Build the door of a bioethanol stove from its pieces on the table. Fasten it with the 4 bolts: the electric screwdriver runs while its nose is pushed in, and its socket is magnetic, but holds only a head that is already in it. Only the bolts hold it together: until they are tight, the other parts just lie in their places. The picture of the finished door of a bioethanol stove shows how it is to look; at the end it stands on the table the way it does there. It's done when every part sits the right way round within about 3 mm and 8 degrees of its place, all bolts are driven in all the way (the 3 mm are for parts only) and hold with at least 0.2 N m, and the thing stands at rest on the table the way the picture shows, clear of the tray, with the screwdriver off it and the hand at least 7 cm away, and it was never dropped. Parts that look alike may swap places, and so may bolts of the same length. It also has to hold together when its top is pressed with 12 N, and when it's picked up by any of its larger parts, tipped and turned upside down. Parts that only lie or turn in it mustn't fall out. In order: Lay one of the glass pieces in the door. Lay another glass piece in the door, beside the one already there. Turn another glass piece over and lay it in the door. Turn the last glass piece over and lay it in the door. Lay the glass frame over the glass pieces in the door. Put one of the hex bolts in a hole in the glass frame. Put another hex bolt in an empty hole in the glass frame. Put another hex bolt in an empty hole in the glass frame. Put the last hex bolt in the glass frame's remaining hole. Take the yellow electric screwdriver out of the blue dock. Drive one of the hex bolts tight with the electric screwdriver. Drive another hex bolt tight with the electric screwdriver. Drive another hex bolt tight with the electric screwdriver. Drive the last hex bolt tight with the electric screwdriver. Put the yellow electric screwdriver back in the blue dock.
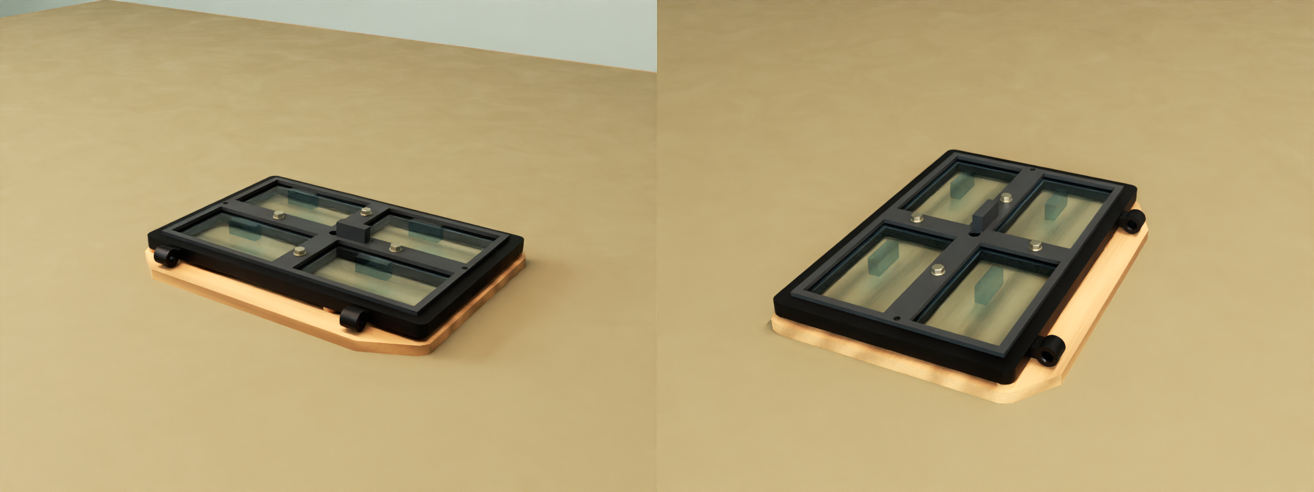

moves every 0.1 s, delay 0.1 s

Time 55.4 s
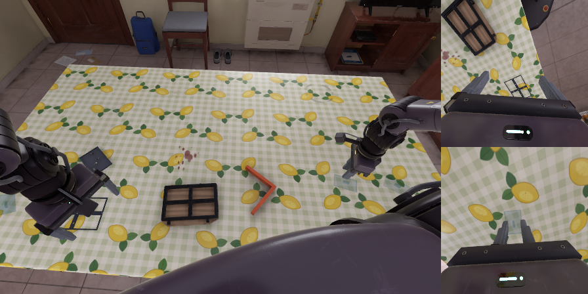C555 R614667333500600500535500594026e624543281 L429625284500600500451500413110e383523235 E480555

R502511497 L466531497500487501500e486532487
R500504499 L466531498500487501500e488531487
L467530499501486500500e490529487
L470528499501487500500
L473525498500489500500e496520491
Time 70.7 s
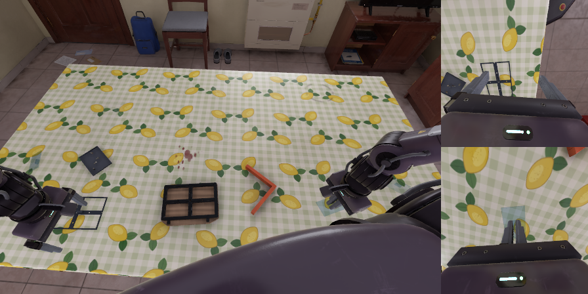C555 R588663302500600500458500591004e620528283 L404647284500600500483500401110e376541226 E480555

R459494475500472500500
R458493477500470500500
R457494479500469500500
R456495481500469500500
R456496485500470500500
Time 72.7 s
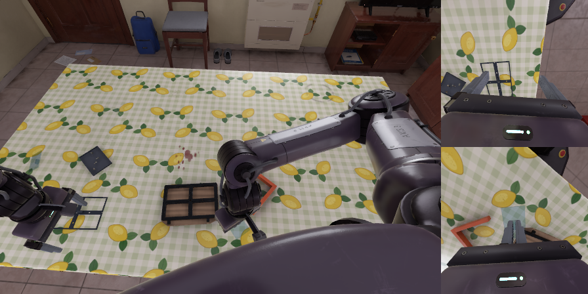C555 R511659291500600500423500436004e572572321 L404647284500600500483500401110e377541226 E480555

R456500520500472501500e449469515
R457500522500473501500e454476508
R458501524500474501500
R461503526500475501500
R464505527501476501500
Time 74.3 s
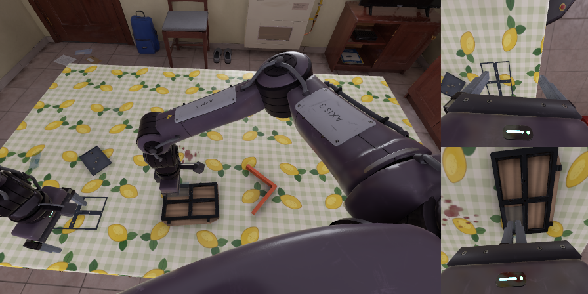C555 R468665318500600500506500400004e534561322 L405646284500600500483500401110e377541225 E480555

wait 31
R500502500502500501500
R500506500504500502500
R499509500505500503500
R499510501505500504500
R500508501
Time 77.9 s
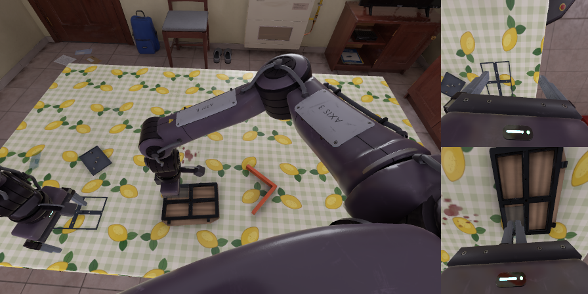C555 R467668318497600506506506400004e535563322 L405646284500600500483500401110e377541225 E480555

R501505500501500501500
R501503499
R502502499
R503500499
hold
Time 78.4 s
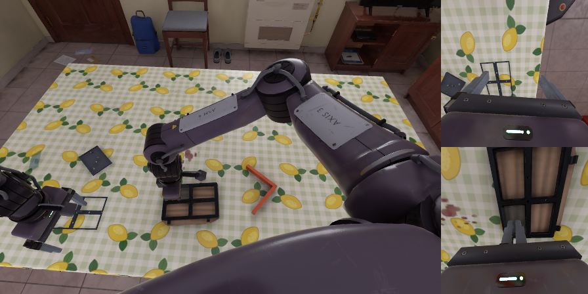C555 R468670318495600508506508400004e535564322 L405646284500600500483500401110e377541225 E480555

R503500500500500499500
R502500499500500498500
R501500498501500498500
R501500498501500498500 L501499499
R502500498500500498500
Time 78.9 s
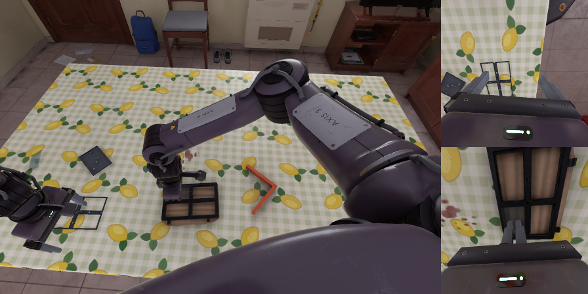C555 R468671318498600508506508401004e533564321 L405646284500600500483500401110e377541225 E480555

R502500497
R501500497
R500500497
R500500497499500500500
R500500497498500500500
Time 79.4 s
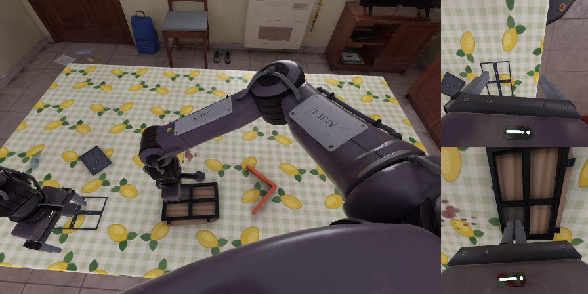C555 R468671318499600508506508401004e532564321 L405646284500600500483500401110e377541225 E480555

R500500497497500500500
R500500497497500500500
R500500497496500500500
R500501497496500500500
R500501498497500501500
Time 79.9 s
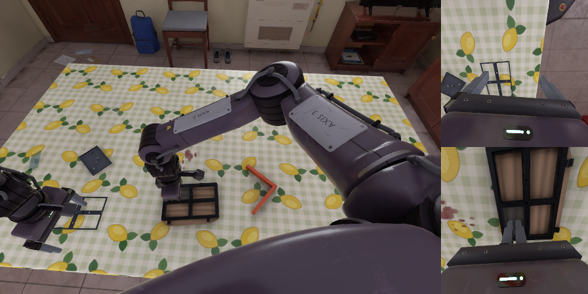C555 R468671318500600503506503400004e532565320 L405646284500600500483500401110e377541225 E480555

R501501498497500501500
R501501498
hold
hold
hold
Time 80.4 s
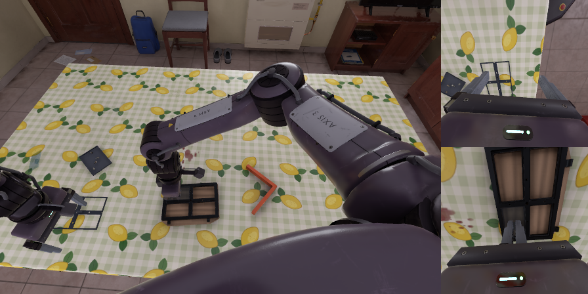C555 R468672318500600500506500400004e532565321 L405646284500600500483500401110e377541225 E480555

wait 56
R501500499500500500521
hold
hold
R501500499
hold
hold
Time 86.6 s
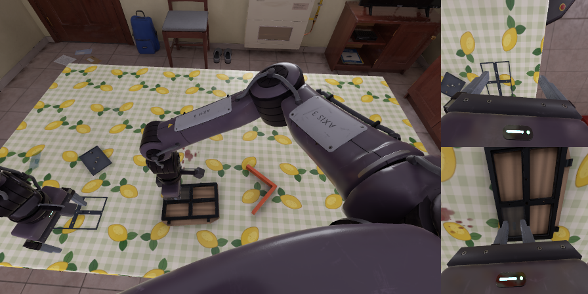C555 R468672318500600500506500400025e532565321 L405646284500600500483500401110e377541225 E480555

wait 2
R501499499
R501496499
R502491499
R503487500500501500500
R509485500500505500500
R517484501500510500500
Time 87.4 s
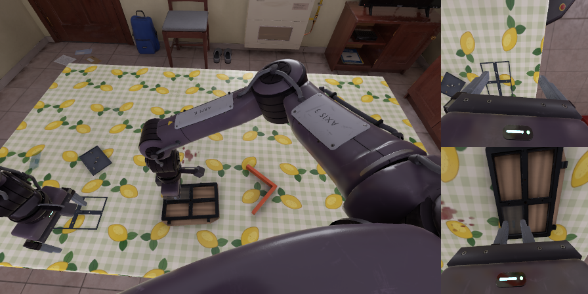C555 R469668317500600500504500400025e535563322 L405646284500600500483500401110e377541225 E480555

R527486502500515500500
R538489502500521500500
R545491503500525500500
R549493504500527500500
R550495503500527500500
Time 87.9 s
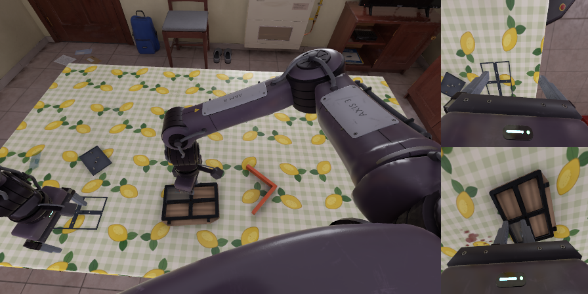C555 R487662319500600500468500405025e557561325 L405646284500600500483500401110e377541225 E480555

R550496503500527500500
R551496502500528500500
R551496501499528500500
R550496501499527500500
R550496502500527500500
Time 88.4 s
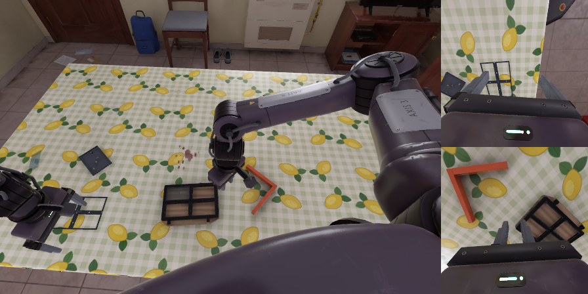C555 R514659321500600500424500435025e585560320 L404646284500600500483500401110e377541225 E480555

R549497502500528500500
R549497501500528499500
R549497501500527499500
R548498502500527500500
R548499503500528500500
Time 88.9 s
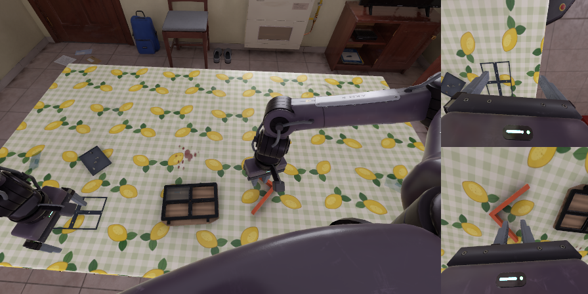C555 R541658322500600500402500482025e609557304 L404646284500600500483500401110e377541225 E480555

R550499503500528500500
R551499502500528500500
R551499502500527500500
R551500503500527500500
R549500503500528500500
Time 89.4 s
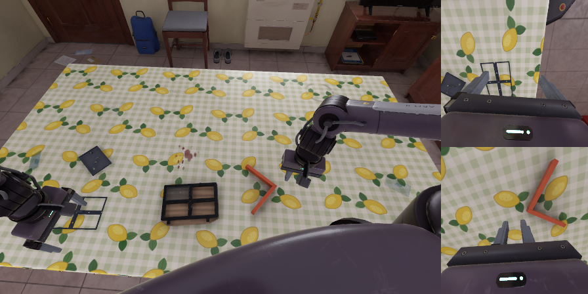C555 R569657324499600500406499535025e623552284 L404646284500600500483500401110e376541225 E480555

R549499502499528499500
R549500503500527499500
R548501503500527500500
R548502502500528500500
R548502502500528500500
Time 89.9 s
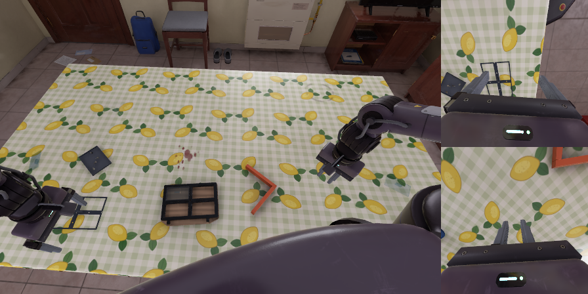C555 R596658326500600500438500578025e628548272 L404646284500600500483500401110e376541225 E480555

R548502501500527500500e503500488
R548502502500527499500 Le500499502
R549503503500528499500e501501496
R550505502500528500500 Le500498502
R549506500500527500500e500505501
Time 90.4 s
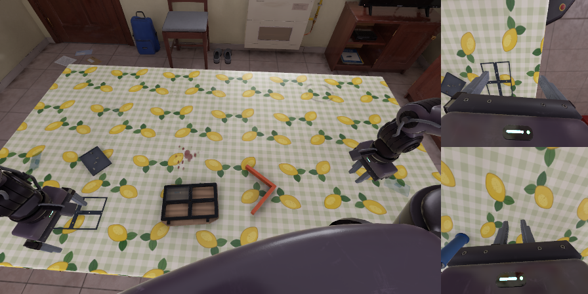C555 R623660328499600499486501599025e629547268 L404646284500600500483500401110e376541225 E480555

R548504501501527499500 Le501497503
R547505502500528499500
R546505503500527499500
R544508501500525499500
R538508501501522500500
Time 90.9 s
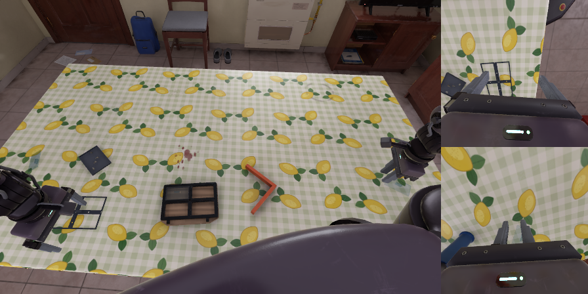C555 R649663330500600499538501593025e627550274 L404646284500600500483500401110e376541226 E480555

R529508502501517500500
R519507501500511499500
R509505500500505499500
R503503499
hold
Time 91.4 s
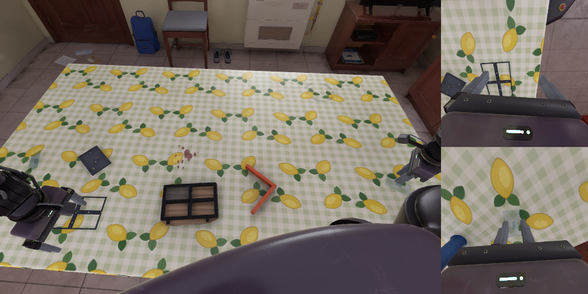C555 R661668330500600500558500582025e625553280 L404646284500600500483500401110e376541225 E480555

R499499499500500500500
hold
R499499499
hold
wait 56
R501500497
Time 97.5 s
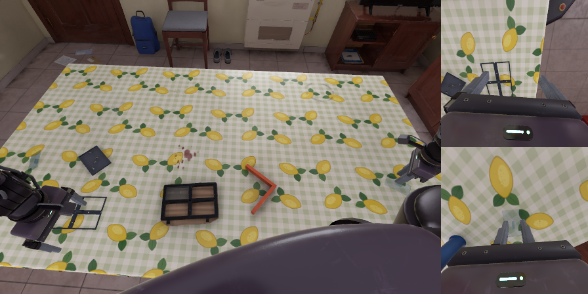C555 R661668330500600500558500582025e625553280 L404646284500600500483500401110e376541225 E480555

R503503495
R505506493
R505509492
R504509493
R502508496
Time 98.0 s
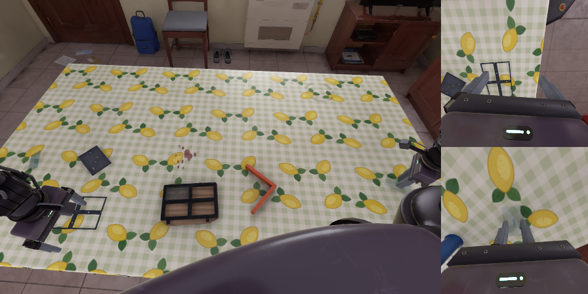C555 R663672328500600500558500582025e624554282 L404646284500600500483500401110e376541225 E480555

R500507498
R499505499
R500502499
hold
hold
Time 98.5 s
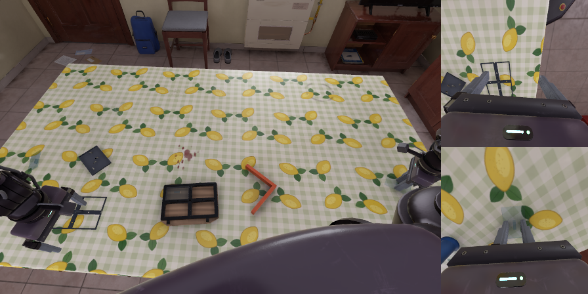C555 R664675327500600500558500582025e623555283 L404646284500600500483500401110e376541225 E480555

R500499499500501500494
hold
hold
hold
R499499499501499500494
hold
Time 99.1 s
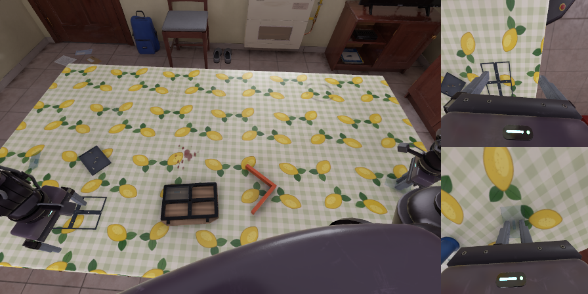C555 R664675327500600500558500581014e623555283 L404646284500600500483500401110e376541225 E480555

R499499499500500500495
hold
R500499499500500500497
hold
hold
